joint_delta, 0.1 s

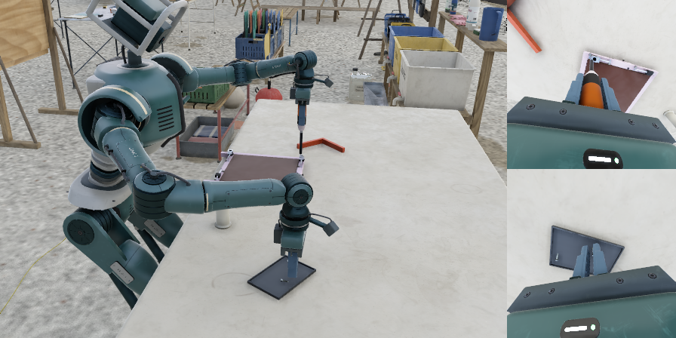R joints 71 54 -75 78 -101 88 -155, 523 -369 40, 1 0 -100, -3 -100 0, 8. L joints 79 55 -63 92 -96 108 35, 486 327 175, -1 0 -100, 1 -100 0, 30. Torso joints 305. Base. Camera 586 -1358 738, -14 90 -41, 99 16 1

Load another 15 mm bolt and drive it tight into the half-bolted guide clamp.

R501498500498500501500501 L494501498502496490499470
